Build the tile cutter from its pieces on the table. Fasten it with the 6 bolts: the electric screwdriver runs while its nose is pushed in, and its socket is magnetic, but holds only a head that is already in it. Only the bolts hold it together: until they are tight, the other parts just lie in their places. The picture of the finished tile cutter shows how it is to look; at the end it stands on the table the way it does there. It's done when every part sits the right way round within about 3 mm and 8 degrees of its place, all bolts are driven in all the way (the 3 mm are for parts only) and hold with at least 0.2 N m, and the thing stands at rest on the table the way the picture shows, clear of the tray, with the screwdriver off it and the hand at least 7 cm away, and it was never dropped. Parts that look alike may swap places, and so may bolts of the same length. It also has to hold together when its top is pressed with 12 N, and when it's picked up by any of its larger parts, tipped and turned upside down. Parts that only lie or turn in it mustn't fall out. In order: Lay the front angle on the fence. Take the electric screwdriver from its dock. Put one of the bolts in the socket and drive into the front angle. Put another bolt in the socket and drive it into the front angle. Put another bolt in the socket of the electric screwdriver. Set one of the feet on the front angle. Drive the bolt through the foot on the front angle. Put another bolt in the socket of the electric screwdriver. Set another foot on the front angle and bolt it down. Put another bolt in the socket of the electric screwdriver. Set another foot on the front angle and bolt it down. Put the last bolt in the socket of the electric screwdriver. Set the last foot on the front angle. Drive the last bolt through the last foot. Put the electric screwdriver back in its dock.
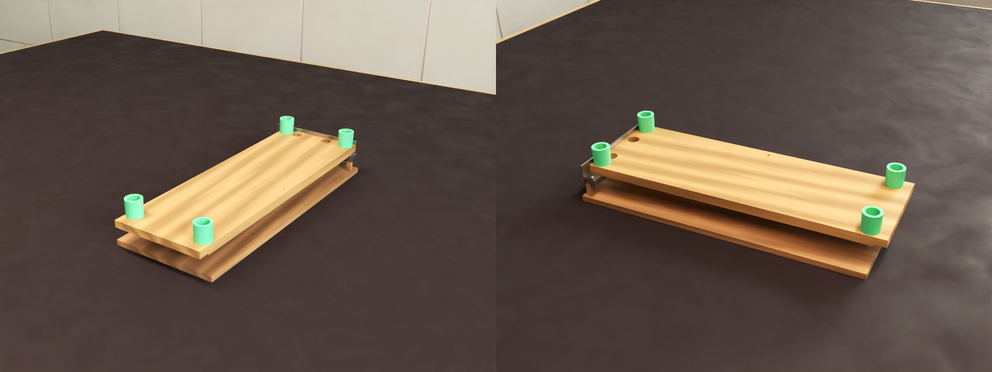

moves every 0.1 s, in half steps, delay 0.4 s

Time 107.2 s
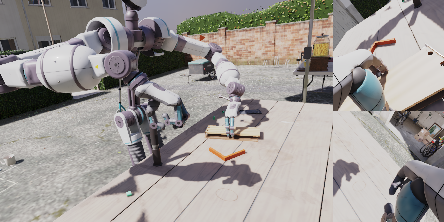C518 R497567413499600500598501479011t524536634i526581635m508555593e359511439 L583637557502600500536500593097t522500653i530384655m506382655e584530679

Le410636540
hold
L502502507
Lt501484501i500506500
hold
Lt501486501i500509501m500505500
Lt501488501m500506500
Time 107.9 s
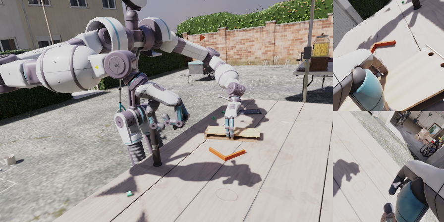C518 R497568413499600500598501479011t524536634i526580635m508555593e359511439 L582637556501600499538500593094t521500653i530386655m506383655e580538680

hold
hold
hold
hold
hold
